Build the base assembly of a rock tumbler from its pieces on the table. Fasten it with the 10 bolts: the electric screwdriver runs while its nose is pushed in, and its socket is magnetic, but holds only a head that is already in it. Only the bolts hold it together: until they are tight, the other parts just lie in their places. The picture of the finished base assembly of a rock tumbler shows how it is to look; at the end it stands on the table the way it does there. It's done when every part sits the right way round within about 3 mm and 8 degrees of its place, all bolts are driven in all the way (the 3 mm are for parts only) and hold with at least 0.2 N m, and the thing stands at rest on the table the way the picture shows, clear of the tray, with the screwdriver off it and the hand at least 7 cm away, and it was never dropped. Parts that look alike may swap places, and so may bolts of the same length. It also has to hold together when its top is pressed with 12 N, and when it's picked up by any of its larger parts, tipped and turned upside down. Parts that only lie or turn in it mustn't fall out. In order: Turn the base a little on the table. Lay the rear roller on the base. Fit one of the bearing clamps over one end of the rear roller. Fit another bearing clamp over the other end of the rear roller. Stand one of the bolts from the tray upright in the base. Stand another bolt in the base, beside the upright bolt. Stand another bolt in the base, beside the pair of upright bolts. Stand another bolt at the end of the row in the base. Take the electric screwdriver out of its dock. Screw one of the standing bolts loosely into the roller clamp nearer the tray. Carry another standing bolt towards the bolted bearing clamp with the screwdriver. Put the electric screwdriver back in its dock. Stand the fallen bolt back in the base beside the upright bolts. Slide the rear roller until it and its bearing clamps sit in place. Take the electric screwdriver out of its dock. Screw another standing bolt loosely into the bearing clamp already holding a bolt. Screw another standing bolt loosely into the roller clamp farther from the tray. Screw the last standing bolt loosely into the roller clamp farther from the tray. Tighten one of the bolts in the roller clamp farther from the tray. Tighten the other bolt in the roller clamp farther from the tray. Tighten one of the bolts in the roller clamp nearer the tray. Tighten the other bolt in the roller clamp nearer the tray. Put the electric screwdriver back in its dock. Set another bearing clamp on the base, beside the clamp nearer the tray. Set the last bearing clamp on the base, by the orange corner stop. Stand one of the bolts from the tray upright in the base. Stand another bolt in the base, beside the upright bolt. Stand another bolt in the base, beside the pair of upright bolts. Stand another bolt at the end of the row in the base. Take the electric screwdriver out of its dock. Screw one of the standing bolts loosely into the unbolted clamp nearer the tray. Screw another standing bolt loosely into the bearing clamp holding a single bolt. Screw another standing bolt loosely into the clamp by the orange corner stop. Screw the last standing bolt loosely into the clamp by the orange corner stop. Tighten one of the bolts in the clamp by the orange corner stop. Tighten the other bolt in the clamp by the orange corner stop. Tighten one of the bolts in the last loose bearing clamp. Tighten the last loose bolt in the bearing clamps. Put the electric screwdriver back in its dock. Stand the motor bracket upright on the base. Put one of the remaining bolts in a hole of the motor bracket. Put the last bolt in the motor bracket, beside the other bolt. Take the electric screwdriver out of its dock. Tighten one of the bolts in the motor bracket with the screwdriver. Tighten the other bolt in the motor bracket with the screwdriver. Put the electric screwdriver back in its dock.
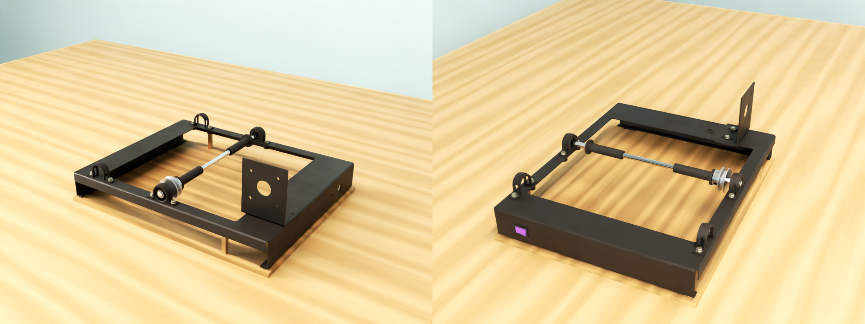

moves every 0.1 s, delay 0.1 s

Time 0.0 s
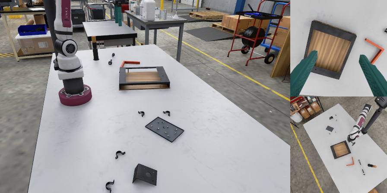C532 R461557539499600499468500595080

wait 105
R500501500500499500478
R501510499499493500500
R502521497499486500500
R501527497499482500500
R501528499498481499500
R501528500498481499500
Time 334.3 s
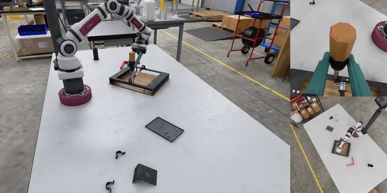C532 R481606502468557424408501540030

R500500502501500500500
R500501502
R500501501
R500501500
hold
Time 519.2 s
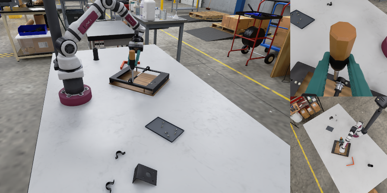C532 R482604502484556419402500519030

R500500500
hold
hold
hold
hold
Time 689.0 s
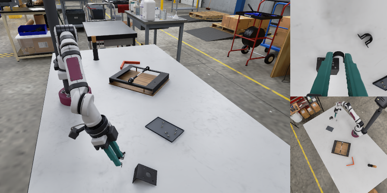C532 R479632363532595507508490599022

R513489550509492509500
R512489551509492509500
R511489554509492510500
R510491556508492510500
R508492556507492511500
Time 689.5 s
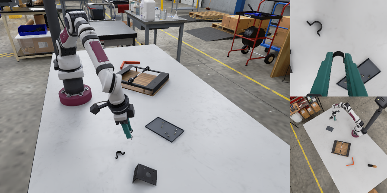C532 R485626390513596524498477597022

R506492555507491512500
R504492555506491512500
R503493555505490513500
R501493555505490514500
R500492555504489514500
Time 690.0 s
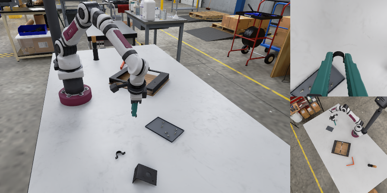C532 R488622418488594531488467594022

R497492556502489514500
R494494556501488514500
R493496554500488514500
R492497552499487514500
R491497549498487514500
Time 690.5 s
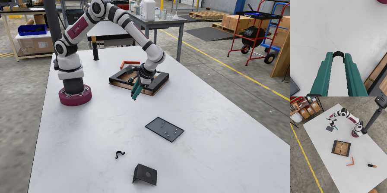C532 R485619444462588527479463590022

R489498547497487514500
R487499545496487513500
R487500542494486512500
R487500540493486511500
R487500538493486510500
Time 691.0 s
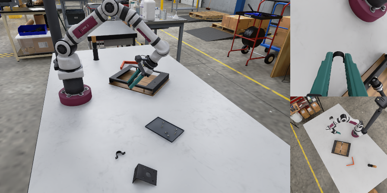C532 R479618470436577504463465586022

R486501537492486509500
R485501535492486508500
R485500534491486507500
R486501533490486506500
R486502533490486505500
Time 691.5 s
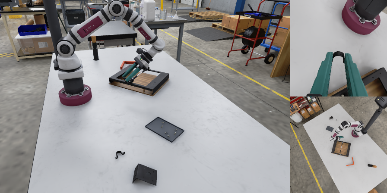C532 R471618489429565473446473579022

R485503532490486504500
R484504531489485503500
R483504530489485502500
R483505528489486501500
R484507526489487500500
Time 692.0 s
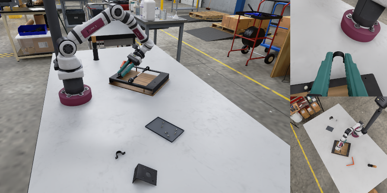C532 R463620505437552442426485566022

R484508525489487499500
R485508523491488498500
R487509519493490497500
R491510513495493497500
R495510508497496499500
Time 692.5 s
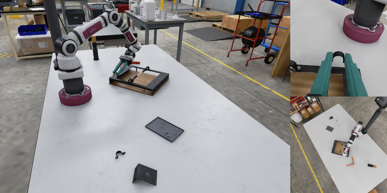C532 R455624517455542421413498549022

R498509504498498500500
R499506502
hold
hold
hold
hold
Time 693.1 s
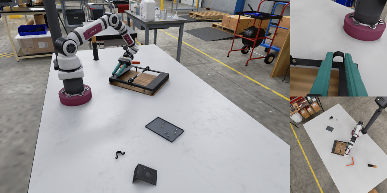C532 R454627518457540419412500547022

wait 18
R501503500
R501505501
R501506501
R501506500
R501504500
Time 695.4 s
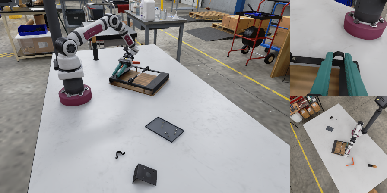C532 R454628519457540419412500547022

R500503500
R500502500
R500502500
hold
hold
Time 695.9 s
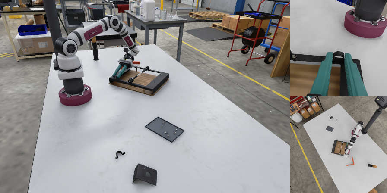C532 R455630519457540419412500547022

hold
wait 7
R500500500501500499514
R500499500501500499510
R500499500500500500500
hold
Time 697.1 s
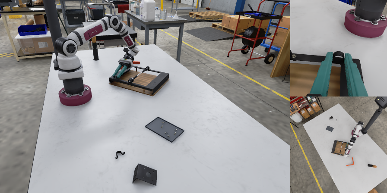C532 R455630518457541419412500547028

hold
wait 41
R502494502
R506487504502501499500
R510478499505503498500
R513471491507504498524
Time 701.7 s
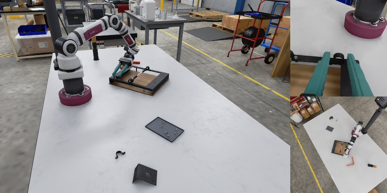C532 R456627519457542420412500547032

R515470482510506497500
R515473476512509495500
R515478472512511494500
R516484470512511493500
R515490469511512492500
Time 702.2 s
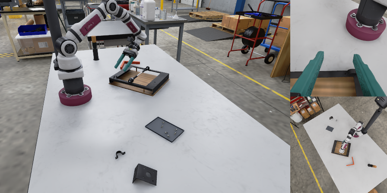C532 R463614511452557434418496557056

R514496469510513492500
R514499470510513492500
R515499470509514491500
R515499470508514490500
R514500470507514490500
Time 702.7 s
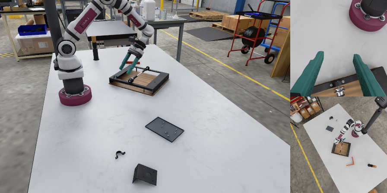C532 R470611495449576460433493574056

R512501469506514489500
R511501467505514489500
R511501467504515489500
R511501467504515489500
R510500467503515488500
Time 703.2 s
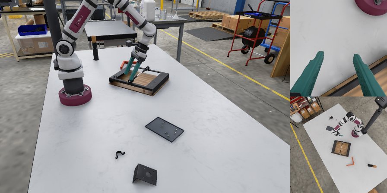C532 R478611477458590486456494590056

R509499467502515488500
R508499466501515488500
R508499465501515488500
R506500465500515489500
R505500465499515489500
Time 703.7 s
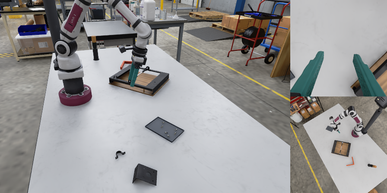C532 R482611460476597500481495598056

R504501465499516488500
R503501464499516488500
R502502463497516489500
R501502463496516489500
R500502462496516489500
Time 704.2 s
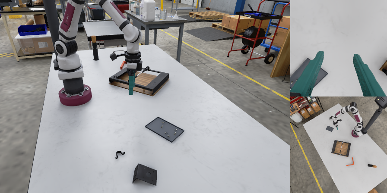C532 R484611443495600504506496600056

R498502461496516489500
R497502459495515490500
R496501458495516490500
R494501457494516490500
R493502457494516491500
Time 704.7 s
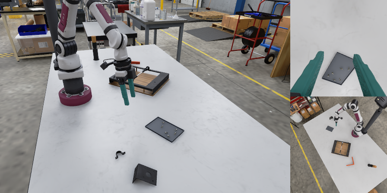C532 R484612421517599496537498593056

R492505457494517492500
R491507456493517492500
R489514456493517493500
R487521456494516494500
R486527461495515496500
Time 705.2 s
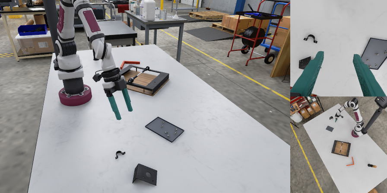C532 R480615400527594481560499580056

R487530466496513498500
R490529473497510499500
R492526480498508500500
R495517488
R498508495499502500500
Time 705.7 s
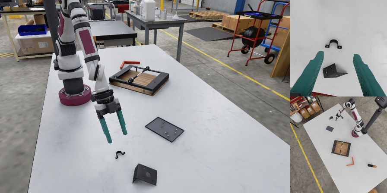C532 R474630382526592469577499564056

hold
hold
hold
hold
hold
hold
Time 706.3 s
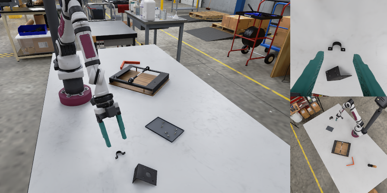C532 R474632380526591468578500563056

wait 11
R500504499500500500476
R501511496500499500500
R502517494500498500500
R502517495
R501515496500499500500
R501512497
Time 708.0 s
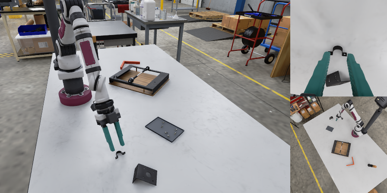C532 R474638378526591469577500564032

R502510497
R502507498
R501505499
hold
hold
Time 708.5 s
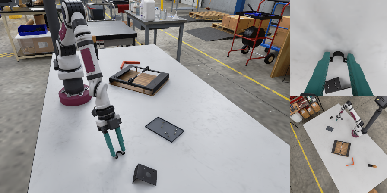C532 R475643377526591469577500564032

R500500500
hold
hold
hold
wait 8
R500500500500500500497
